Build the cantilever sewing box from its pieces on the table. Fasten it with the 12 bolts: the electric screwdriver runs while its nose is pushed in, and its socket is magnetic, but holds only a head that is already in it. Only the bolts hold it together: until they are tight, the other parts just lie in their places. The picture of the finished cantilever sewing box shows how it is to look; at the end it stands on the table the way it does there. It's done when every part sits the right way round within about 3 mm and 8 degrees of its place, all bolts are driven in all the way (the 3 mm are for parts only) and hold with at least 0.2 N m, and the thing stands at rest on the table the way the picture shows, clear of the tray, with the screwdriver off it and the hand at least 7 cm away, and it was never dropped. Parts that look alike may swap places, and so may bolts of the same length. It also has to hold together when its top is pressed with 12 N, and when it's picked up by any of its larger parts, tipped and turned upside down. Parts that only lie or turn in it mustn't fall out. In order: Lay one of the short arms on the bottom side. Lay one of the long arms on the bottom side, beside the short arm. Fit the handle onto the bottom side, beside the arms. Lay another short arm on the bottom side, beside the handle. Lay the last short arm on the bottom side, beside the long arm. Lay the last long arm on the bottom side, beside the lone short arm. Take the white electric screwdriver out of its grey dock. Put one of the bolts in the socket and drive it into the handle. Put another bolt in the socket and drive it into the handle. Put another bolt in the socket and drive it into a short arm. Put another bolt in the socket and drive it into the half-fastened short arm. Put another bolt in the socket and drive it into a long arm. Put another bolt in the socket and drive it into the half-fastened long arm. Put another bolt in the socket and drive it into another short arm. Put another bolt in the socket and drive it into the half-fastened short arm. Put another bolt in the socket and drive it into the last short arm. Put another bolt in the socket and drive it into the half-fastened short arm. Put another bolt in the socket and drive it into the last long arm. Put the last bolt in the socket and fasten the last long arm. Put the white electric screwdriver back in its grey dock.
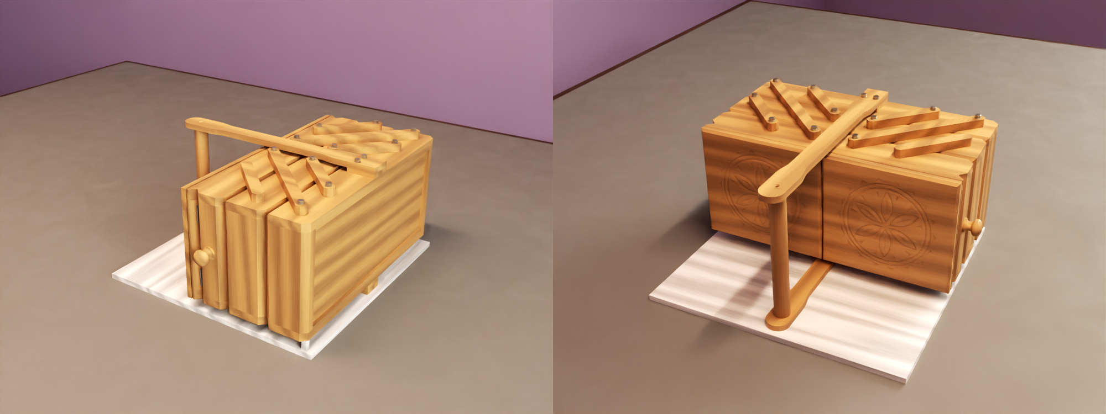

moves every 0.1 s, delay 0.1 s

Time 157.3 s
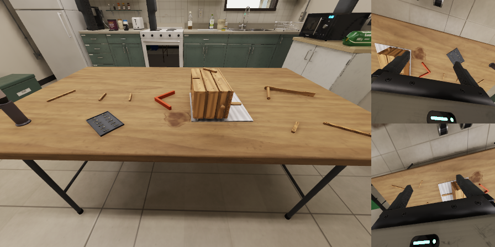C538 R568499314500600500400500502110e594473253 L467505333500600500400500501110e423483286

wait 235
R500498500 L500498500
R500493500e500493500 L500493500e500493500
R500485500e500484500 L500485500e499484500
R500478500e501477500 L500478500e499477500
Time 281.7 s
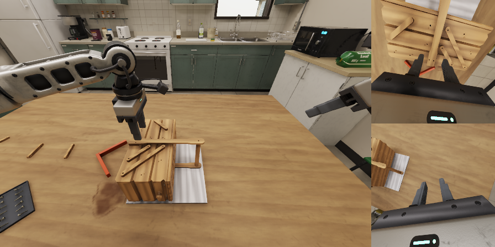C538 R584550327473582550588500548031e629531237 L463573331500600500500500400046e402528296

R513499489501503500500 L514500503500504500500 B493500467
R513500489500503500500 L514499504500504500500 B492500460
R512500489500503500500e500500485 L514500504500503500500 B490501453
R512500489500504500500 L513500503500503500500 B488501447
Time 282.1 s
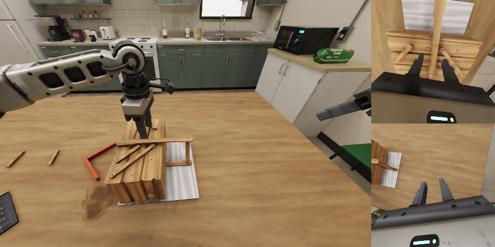C538 R589550323475582552590500544031e629530228 L468572332500600500495500400046e408528299

R511499490500503500500 L512500502500503500500 B487501441
R511499490500503500500 L512498502501503500500 B486501436
R510501491499503500500 L512500503500503500500 B485501430
R509501491 L510500502500503500500 B484501426
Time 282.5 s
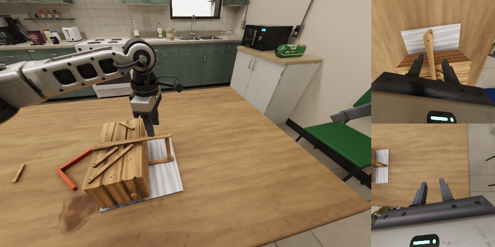C538 R594549319477582553592500539031e628528220 L473572334499600500490500400046e413527302

R508500492500502500500 L510500501 B484501422
R506500493500502500500 L508500501501502500500 B483501420
R505500494500502500500e499502493 L506500501 B482501417
R504500495 L505500501500501500500 B482501416
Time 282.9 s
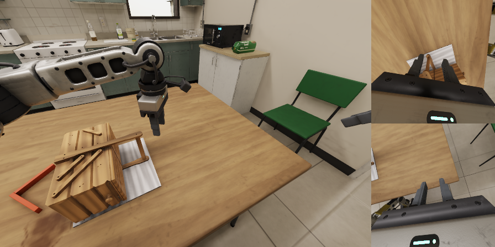C538 R597549316479582553593500537031e628528215 L477572334499600500487500401046e417527303

R504499496500501500500 L504500500500501500500 B482502415
L502500501 B482502415
B482501415
L500500500 B482501417
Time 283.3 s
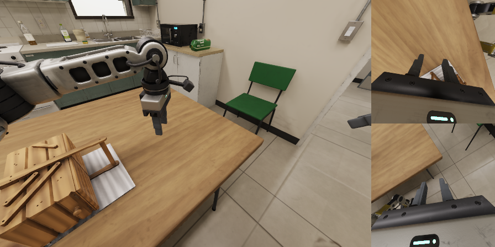C538 R598548314479582554593500536031e628528214 L478571335499600500486500401046e418527304

R499501501 L499500499 B483501419
R497500502 L497500499 B483502422
R496500504500499499500 L495500500500499500500 B484501425
R495500505 L494500499500498500500 B485501430
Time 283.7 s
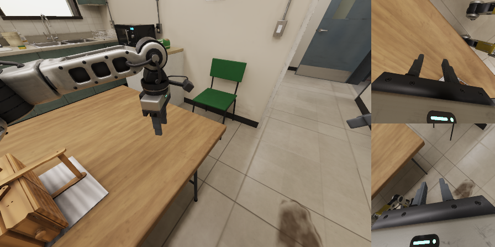C538 R597549315479582554593500536031e628528216 L478571334499600500486500401046e417527303

R494500506500498500500 L493500498500498500500 B486501435
R492500508 L491500499500498500500 B487501440
R491500508500498500500 L490500499500498500500 B489500445
R492500509500497500500 L490500498500497500500 B490500452
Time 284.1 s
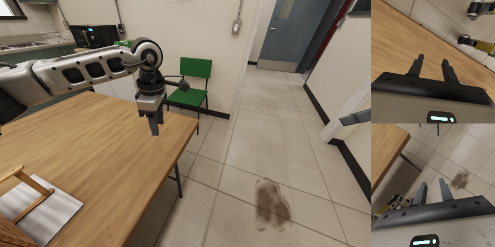C538 R595549318478582553592500538031e628529222 L475571334499600500489500401046e413527302

R491500510500497500500 L489500498500497500500 B491500459
R488499510500497500500 L487500497500497499500 B493501467
R487500510500497500500 L486500497500497499500 B495500474
R487501512500496500500 L485501497500497500500 B496500482
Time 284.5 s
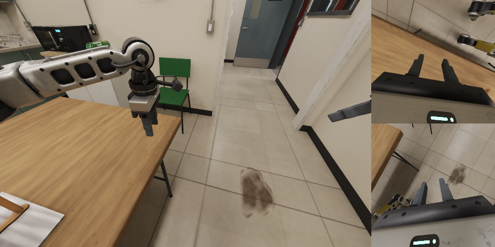C538 R590548322476582552591500542031e629530230 L470571333500600500494500400046e407527299

R488501511500496500500 L486501496500497501500 B497500489
R488500511500497500500e499500517 L486500496500496500500 B498500496
R488499510500497500500 L487500497499496500500 B495500500
R491500508 L491500498 B487500501
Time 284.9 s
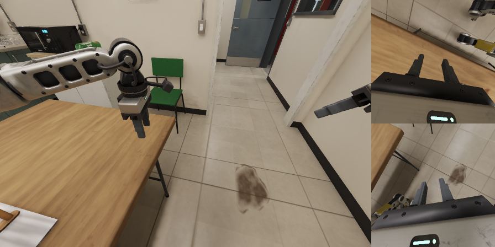C538 R584549327473582551588500548031e629531238 L463572331499600500500500400046e402528295

R495500503500499500500 L495500497500499500500 B478500500
B471500499
B464500499
R499500500 L500500500 B457500500
